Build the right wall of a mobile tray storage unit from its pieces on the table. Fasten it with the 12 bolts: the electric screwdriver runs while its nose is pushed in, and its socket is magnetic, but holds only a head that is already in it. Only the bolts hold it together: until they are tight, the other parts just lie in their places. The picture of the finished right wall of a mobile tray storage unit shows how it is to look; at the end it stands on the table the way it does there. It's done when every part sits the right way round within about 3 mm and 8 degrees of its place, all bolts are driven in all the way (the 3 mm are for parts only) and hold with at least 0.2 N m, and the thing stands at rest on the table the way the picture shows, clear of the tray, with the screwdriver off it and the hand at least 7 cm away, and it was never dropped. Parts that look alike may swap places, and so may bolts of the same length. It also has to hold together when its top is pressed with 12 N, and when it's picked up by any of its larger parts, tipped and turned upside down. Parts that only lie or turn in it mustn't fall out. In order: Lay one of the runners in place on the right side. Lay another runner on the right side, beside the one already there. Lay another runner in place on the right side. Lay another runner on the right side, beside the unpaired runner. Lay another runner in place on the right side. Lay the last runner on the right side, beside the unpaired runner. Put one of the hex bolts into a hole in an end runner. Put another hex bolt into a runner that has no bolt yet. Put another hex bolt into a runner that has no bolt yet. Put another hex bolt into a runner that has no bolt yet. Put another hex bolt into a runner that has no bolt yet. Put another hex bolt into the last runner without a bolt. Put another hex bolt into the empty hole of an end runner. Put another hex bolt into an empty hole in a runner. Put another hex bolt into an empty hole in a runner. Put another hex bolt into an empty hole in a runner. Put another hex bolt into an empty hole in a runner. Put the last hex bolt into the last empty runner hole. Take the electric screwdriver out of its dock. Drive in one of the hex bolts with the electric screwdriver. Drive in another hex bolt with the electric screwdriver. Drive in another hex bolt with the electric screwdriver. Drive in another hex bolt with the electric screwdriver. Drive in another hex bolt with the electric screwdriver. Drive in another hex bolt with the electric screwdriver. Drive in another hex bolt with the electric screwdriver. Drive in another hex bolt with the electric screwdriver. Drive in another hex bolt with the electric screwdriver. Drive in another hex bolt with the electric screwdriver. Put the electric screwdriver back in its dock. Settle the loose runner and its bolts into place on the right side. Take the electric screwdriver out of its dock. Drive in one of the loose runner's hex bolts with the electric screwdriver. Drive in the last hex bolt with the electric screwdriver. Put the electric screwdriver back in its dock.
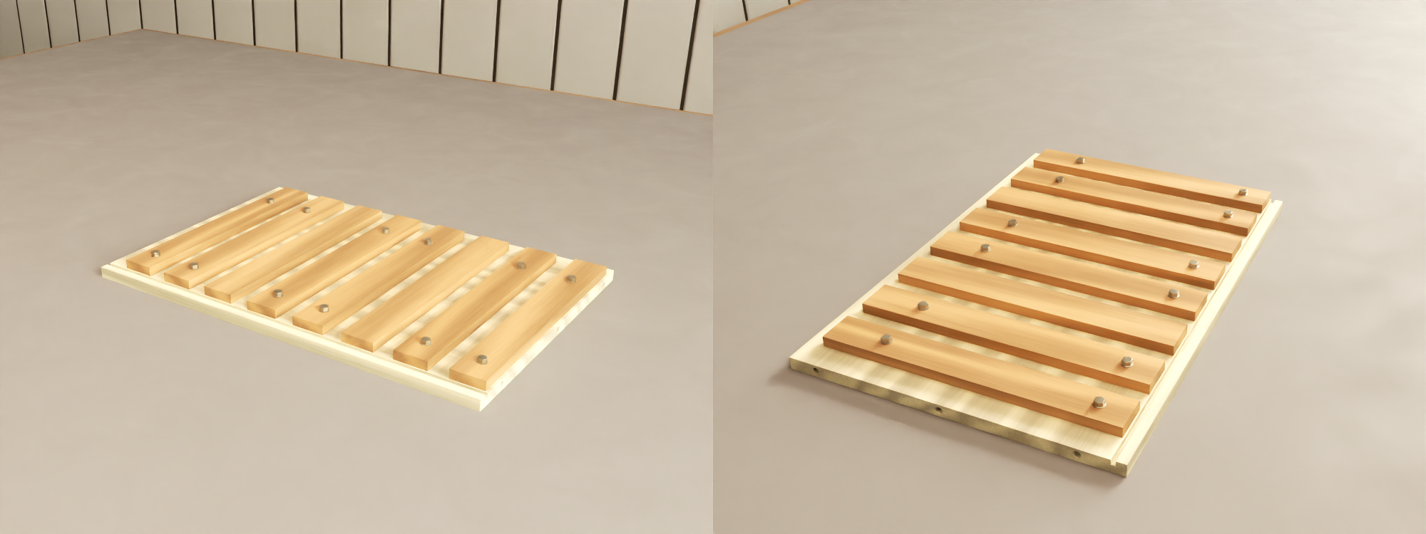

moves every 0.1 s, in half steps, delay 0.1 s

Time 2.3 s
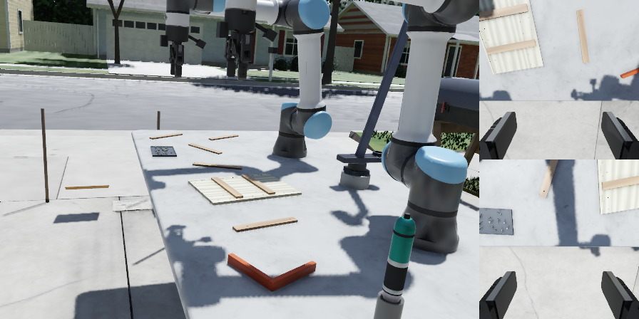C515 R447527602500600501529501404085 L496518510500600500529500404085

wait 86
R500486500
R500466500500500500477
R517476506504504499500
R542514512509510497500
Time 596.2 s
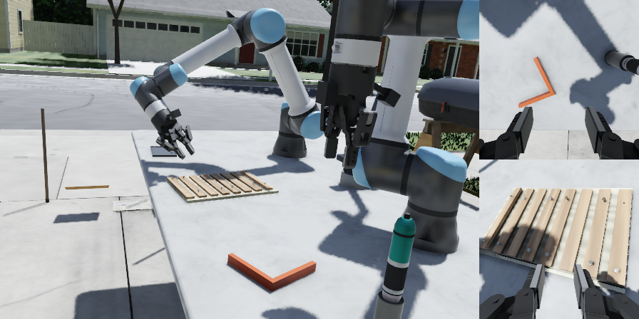C515 R460588585561568460428526435032 L544543420499600501529501404056

R467498603534522513500 L544496409
R466502605534524513500 L540498414
R467506603534526513500 L535504423
R467508601533526515500 L530506434
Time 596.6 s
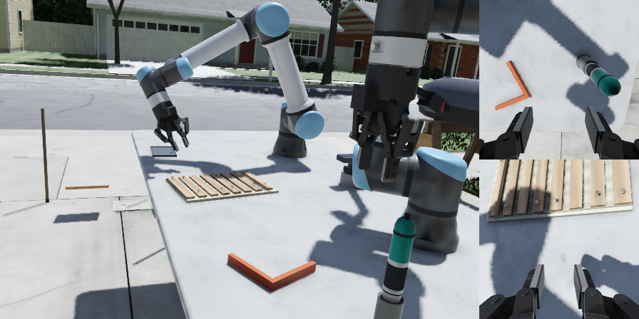C515 R453588607548582469416532456032 L553542401499600501529501404056

R467512601533528515500 L524506447498502499500
R467514603533530515500 L520504458
R467516603533530515500 L514502471
R468518599531530514500 L509502480
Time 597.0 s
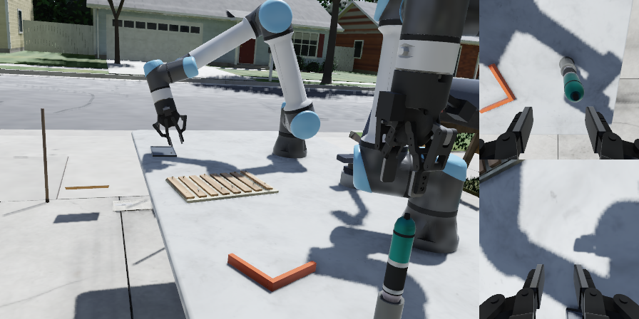C515 R446590629534592480406530483032 L558543390499600500528501404056

R470520593529530516500 L505502491
R471522583527528515500
R476524568524524512500
R482528551516518509500
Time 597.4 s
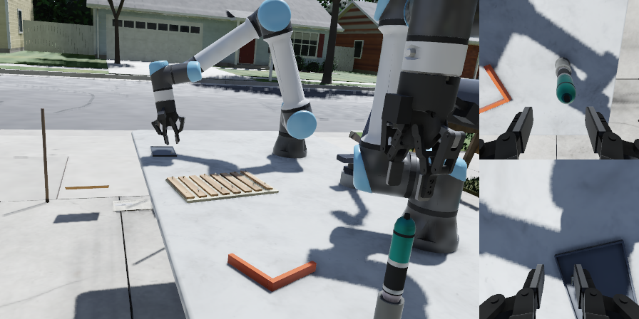C515 R440595649521598493403522510032 L559543388500600500528500404056

R491530527509508505500
R498530508
R501522498
R501514498
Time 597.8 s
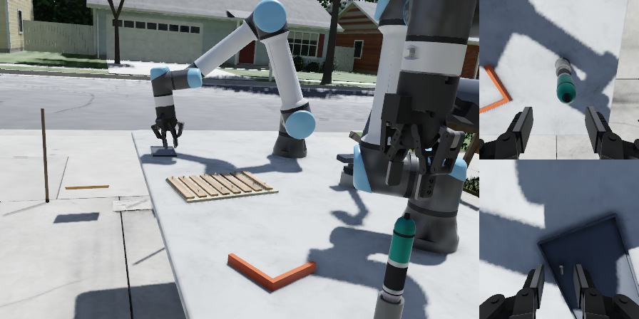C515 R438601654518598497403518516032 L559543388500600500528500404056

hold
hold
hold
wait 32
R500500500500500500479
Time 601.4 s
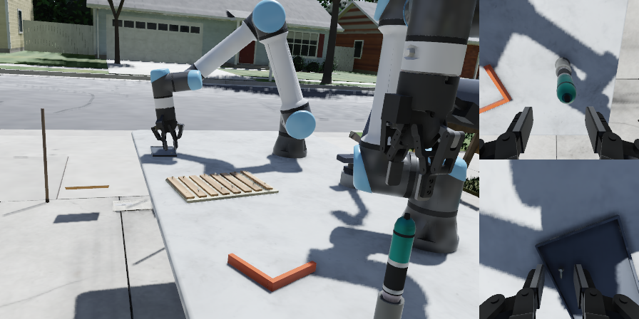C515 R438602653518598497403518516032 L559543388500600500528500404056

hold
R501500498500502500500
R501504498
R500508500
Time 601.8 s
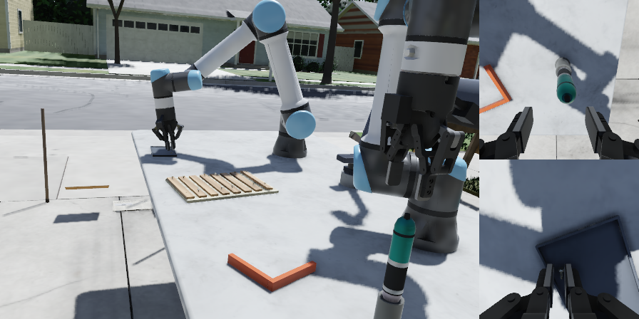C515 R438602653518598497403518517011 L559543388500600500528500404056

R500510500
R500510500
R500508500
R500506500
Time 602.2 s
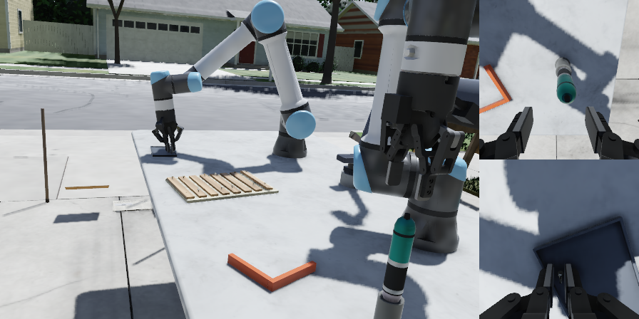C515 R438604653518598497403518517011 L559543388500600500528500404056

R500504500
R500504500
hold
R500502500
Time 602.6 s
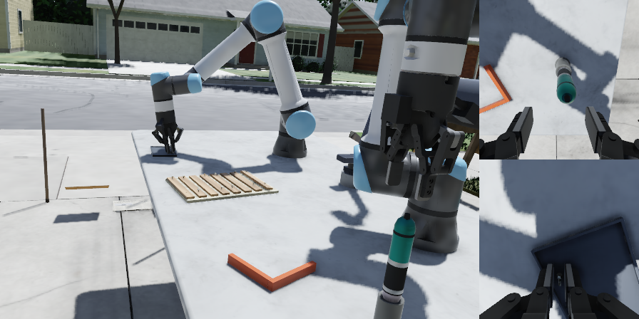C515 R438605653518598497403518517011 L559543388500600500528500404056

R500502500
R500502500500500500489
R500502500
hold
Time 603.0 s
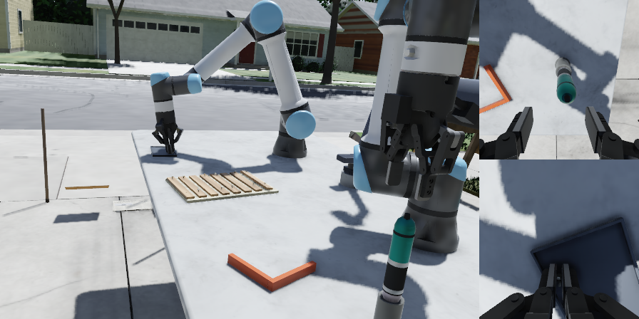C515 R438605653518598497403518517006 L559543388500600500528500404056

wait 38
R500498500
R500480500
R502460492498496499500
R508454463491486495500
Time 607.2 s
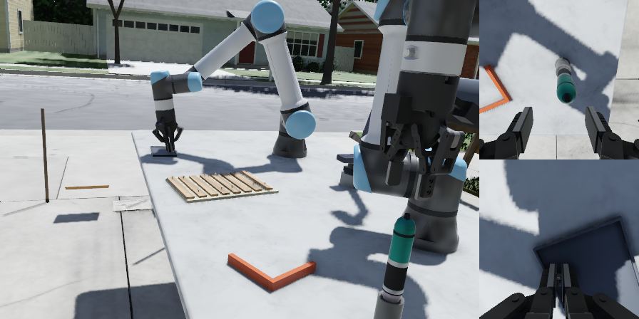C515 R438602653518598497403518517006 L559543388500600500528500404056

R516458430481476488500
R521464408475470486500
R522470398471468484500
R524476394468468483500
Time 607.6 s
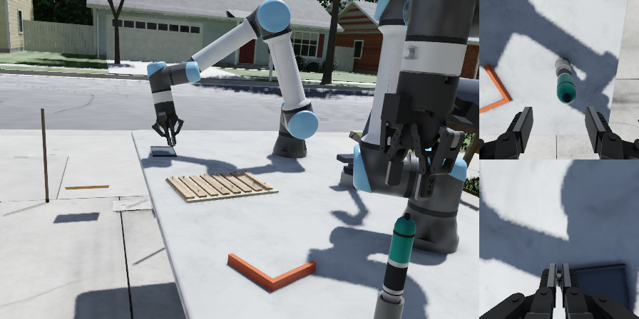C515 R442594637526596488403526496006 L559543388500600500528500404056

R526478395468468483500
R526482395467470485500
R526484393467470485500
R525488397467472485500
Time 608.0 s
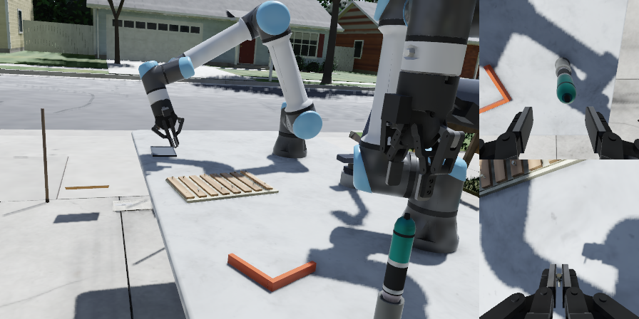C515 R447589615541588475411532467006 L559543388500600500528500404056

R524490394467474485500
R524496392467476485500
R526498393467478485500
R524500394464480486500
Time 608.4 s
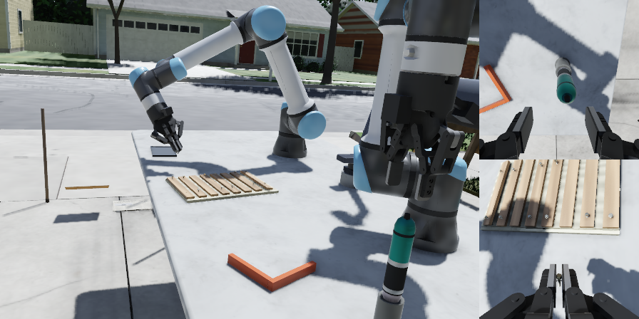C515 R452587592555576466423530444006 L559543388500600500528500404056

R524500392464480486500
R526502395466482487500
R526506395468484490500
R526508395468486490500
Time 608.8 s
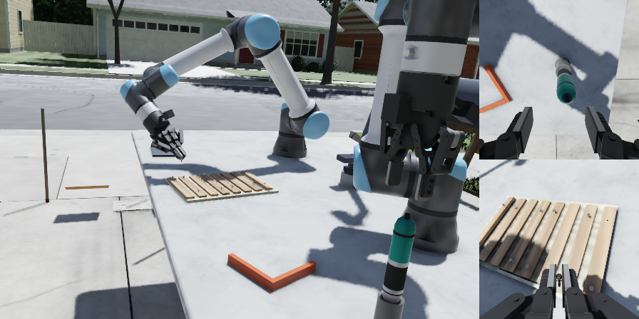C515 R458587569567561458435521427006 L559543388500600500528500404056

R525510397468488488500
R522512400470490488500
R520514412473494491500
R518518424477496493500
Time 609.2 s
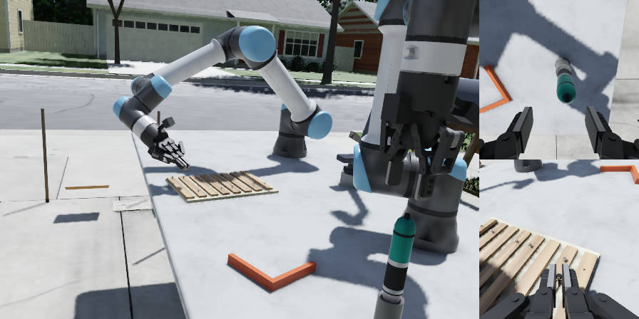C515 R463589548575546453443508418006 L559543388500600500528500404056

R514520444481496494500
R509528465489498496500
R502530486
R501526496
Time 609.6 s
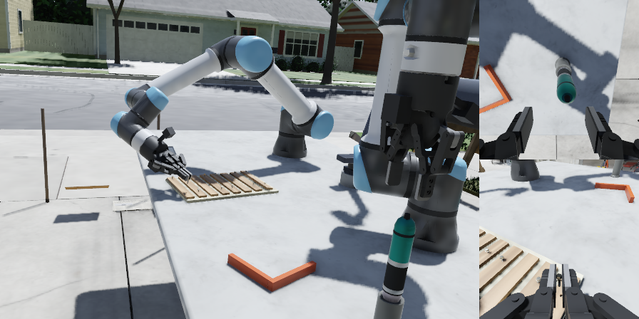C515 R465594537578539450445501416006 L559543388500600500528500404056

R500518500
R500512500500500500500
R500508500
R500504500
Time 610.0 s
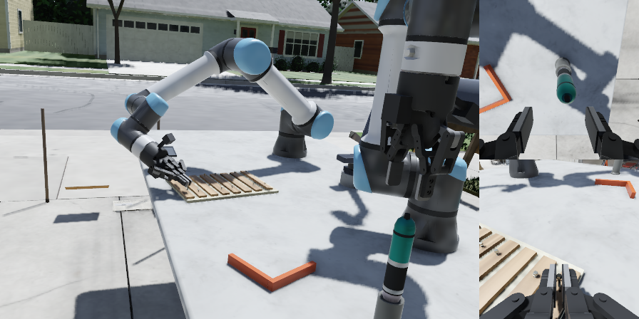C515 R466598537578538450445501416006 L559543388500600500528500404056

R498504499
hold
hold
hold
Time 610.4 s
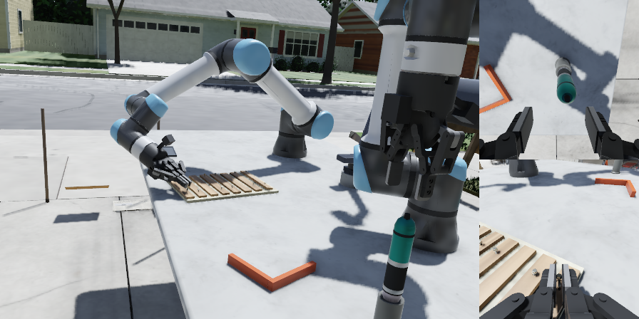C515 R465599537578538450445501416006 L559543388500600500528500404056

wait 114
R499500502
R499500502499500502500
R499504502
R500506500
R500506500
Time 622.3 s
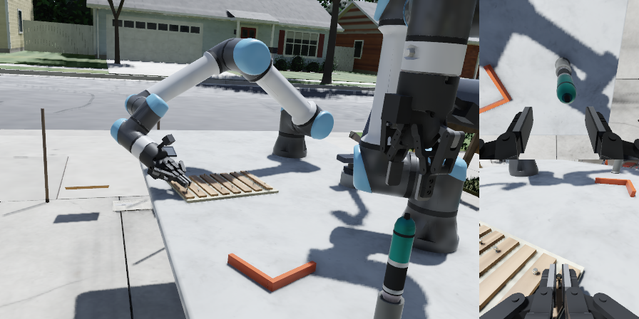C515 R465599537577539450445500416006 L559543388500600500528500404056

R500504500
R500504500
R500504500
hold
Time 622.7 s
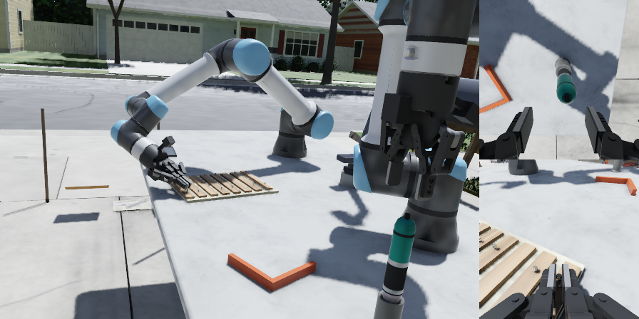C515 R465600537577539450445500416006 L559543388500600500528500404056

R502504501
R502504501
hold
hold
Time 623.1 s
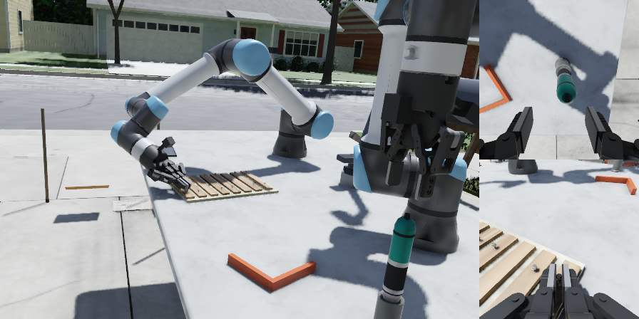C515 R465601537577539449445500416006 L559543388500600500528500404056

hold
hold
hold
hold
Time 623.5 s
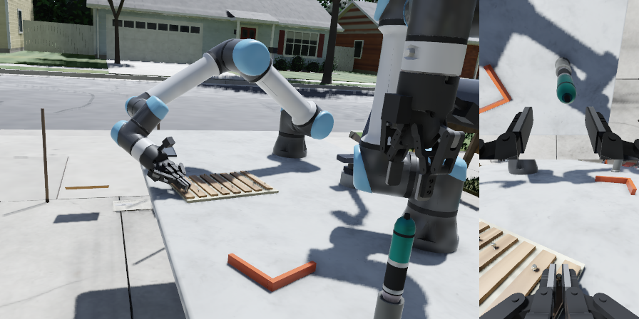C515 R465601537577539449445500416006 L559543388500600500528500404056

hold
hold
hold
hold
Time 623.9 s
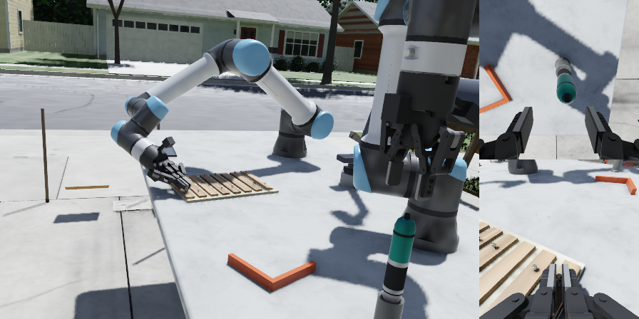C515 R465601537577539449445500416006 L559543388500600500528500404056

hold
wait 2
R502502501500500500514
R502502501500500500513
hold
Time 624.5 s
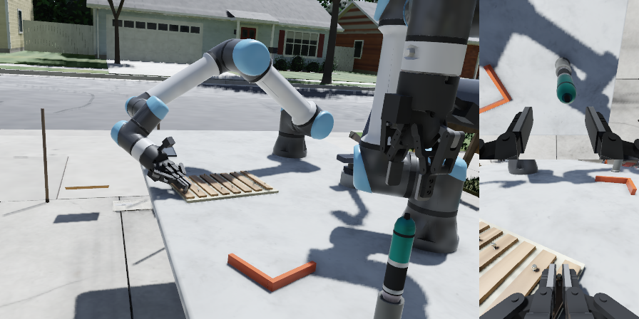C515 R465601538577539449445500416017 L559543388500600500528500404056

hold
hold
hold
hold
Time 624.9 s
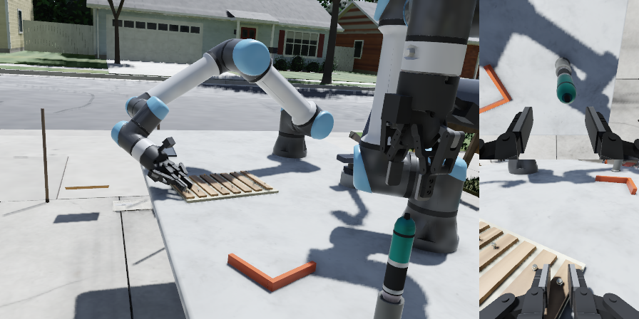C515 R465601538577539449445500416019 L559543388500600500528500404056

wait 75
L501502498
L502518492
L504538487
L504556489
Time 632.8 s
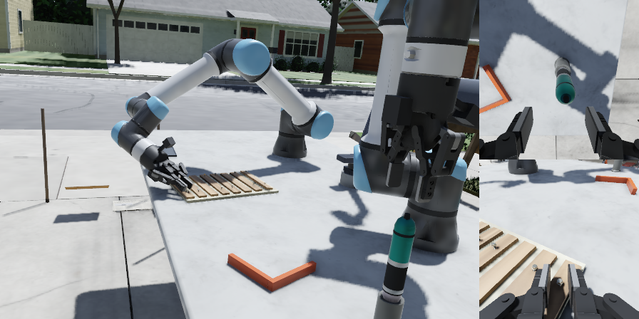C515 R465601538577539449445500416019 L559545387500600500528500404056

L502566494
L501564496
L501554498
L500542500
